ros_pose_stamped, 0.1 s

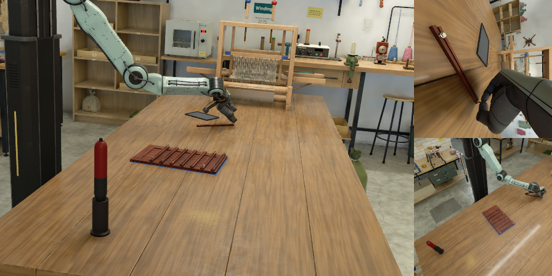R 668 418 22, 57 34 -75, -50 86 1, 0, tips 22 47 128, 25 66 130, 8 52 81, -13 49 72. Base. Camera 1140 -1741 566, -26 93 -28, 96 29 7
pose: {position: {x: 0.6681, y: 0.4184, z: 0.0218}, orientation: {x: -0.243, y: 0.903, z: 0.095, w: 0.341}}
gripper: {position: 0.0000}
thumb: {thumb_x: 0.0224, thumb_y: 0.0466, thumb_z: 0.1283}
index: {index_x: 0.0247, index_y: 0.0664, index_z: 0.1304}
middle: {middle_x: 0.0083, middle_y: 0.0525, middle_z: 0.0812}
ring: {ring_x: -0.0135, ring_y: 0.0495, ring_z: 0.0725}
base: {forward: 0.0000, left: 0.0000, turn_left: 0.000}

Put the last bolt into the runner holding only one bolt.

pose: {position: {x: 0.6682, y: 0.4185, z: 0.0218}, orientation: {x: -0.248, y: 0.903, z: 0.093, w: 0.337}}
thumb: {thumb_x: 0.0226, thumb_y: 0.0481, thumb_z: 0.1269}
index: {index_x: 0.0247, index_y: 0.0635, index_z: 0.1286}
ring: {ring_x: -0.0134, ring_y: 0.0494, ring_z: 0.0728}
base: {forward: 0.0002, left: 0.0000, turn_left: 0.000}
